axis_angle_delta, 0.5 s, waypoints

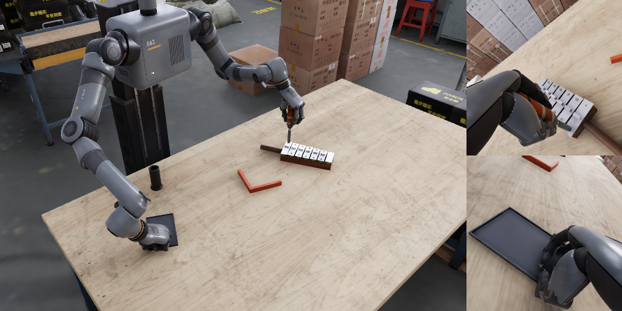R 487 -421 2, -25 0 -97, 46 88 -12, 3, tips 17 33 107, 25 60 108, 6 44 75, -13 41 67. L 508 296 154, -3 1 -100, -100 0 3, 21, tips 17 -26 123, 25 -63 125, 6 -65 125, -14 -43 56. Base. Camera 1245 -892 991, -53 60 -59, 75 66 -1

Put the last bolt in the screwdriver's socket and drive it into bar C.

right position: -0.1 -0.1 -0.2; rotation: -0.48 0.35 -0.80 0.2; gripper: 0.0; thumb: 0.0 0.5 -0.1; index: 0.0 -0.4 -0.1; middle: 0.0 0.0 -0.2; ring: 0.0 0.0 -0.3
left position: 0.0 0.0 0.0; rotation: 0.62 0.78 0.08 0.1; gripper: 0.6; thumb: 0.4 -3.4 -1.3; index: 0.0 1.5 -0.5; middle: 0.0 1.7 -0.8; ring: 0.0 0.0 0.0
base: 0.0 0.0 0.0
